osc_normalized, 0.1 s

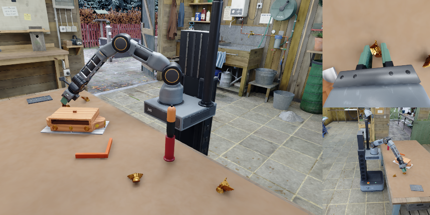R 489 -491 58, 33 -58 -74, -83 -56 7, 26. Base. Camera 922 816 549, -64 -66 -39, -73 69 3

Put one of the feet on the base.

[0.005, -0.012, -0.019, 0.000, 0.000, 0.000, 0.64, 0.000, 0.000, 0.000]
